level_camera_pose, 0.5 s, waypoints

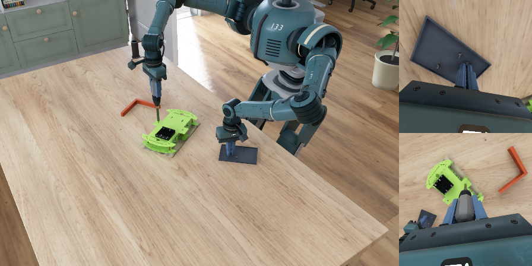R -174 817 1322, 0 100 -1, -55 1 83, 31. L 120 1001 1167, 0 100 0, -97 0 -24, 2. Base. Camera 1017, 0 61 79, 100 0 0
R456704580500600499445501583031 L530750542500600500403500476002 B500500500

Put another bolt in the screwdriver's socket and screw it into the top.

R457705581501600499445501583000 L530751542500600500403500476000
